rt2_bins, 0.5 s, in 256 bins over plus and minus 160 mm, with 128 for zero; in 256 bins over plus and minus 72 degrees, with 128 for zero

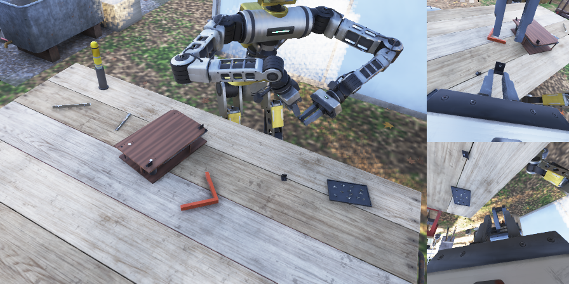R 431 -82 252, 2 55 -84, -99 -8 -8, 29. L 431 -21 192, 12 -84 -54, -99 -9 -9, 20. Base. Camera 1151 -653 921, -67 26 -70, 31 95 6

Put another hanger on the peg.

0 128 141 108 128 128 128 188 128 128 128 128 128 128 229 128 128 128
